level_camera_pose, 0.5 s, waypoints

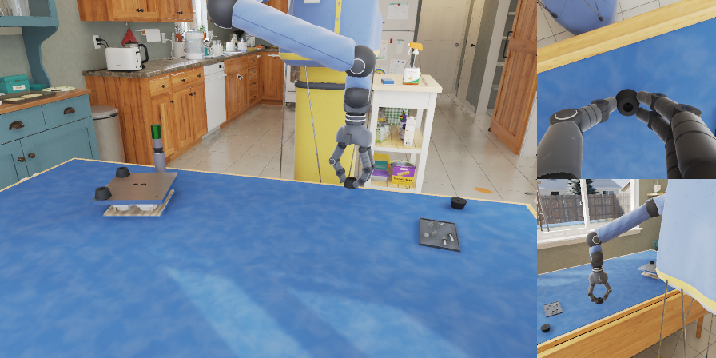R 261 452 1114, 1 100 -1, 82 -1 -57, 30, tips 0 -26 176, 15 26 178, -15 26 178. Base. Camera 522, 0 38 93, 100 0 0
R565613528501600499582499443030t500500500i500500500m500500500 B500500500

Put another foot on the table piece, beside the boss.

R519607531501600500568500427015t500507498i500495499m500494499
